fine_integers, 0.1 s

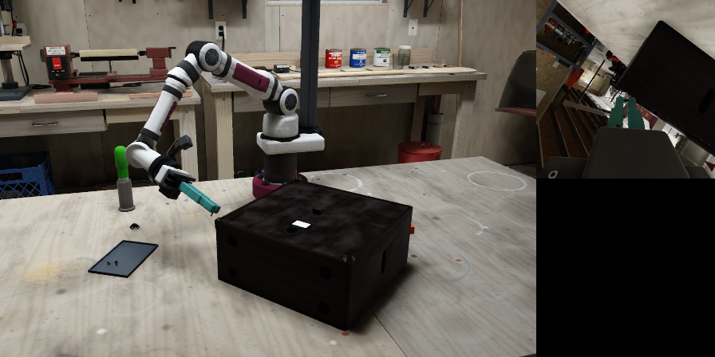R 406 -267 153, 77 56 -30, -63 63 -46, 6. Camera 1333 -389 553, -91 24 -34, 26 97 0
40648,-26660,15334,-9983,15900,853,598

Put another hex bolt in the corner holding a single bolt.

41838,-26053,16357,-6904,15874,2722,0
